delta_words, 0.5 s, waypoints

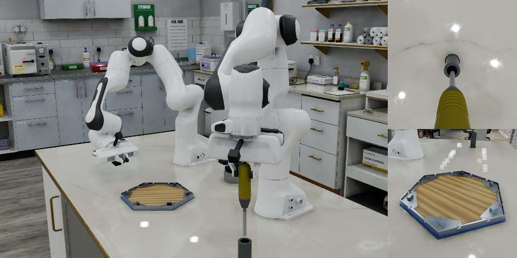R -320 606 1967, 62 26 -74, -77 0 -64, 9. L 128 404 1177, -2 100 -6, -92 1 38, 34. Camera 707, 0 23 97, 100 2 0

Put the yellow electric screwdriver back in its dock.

R right 0 open 1 L down 50 near 1 tipaway 0 close 7
